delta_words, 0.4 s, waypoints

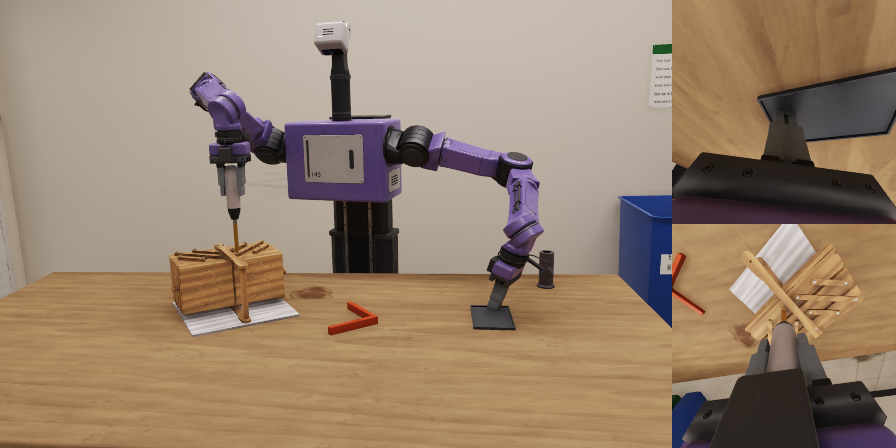R -276 248 1571, 0 100 -1, -99 0 14, 35. L 380 545 1474, -26 95 19, -58 0 -81, 3. Base. Camera 1324, -1 21 98, 100 4 0

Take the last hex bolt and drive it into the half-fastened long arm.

R right 1 up 1 tipaway 0 close 34 L left 1 down 5 tipnear 8 tipright 12 open 4 B500500500
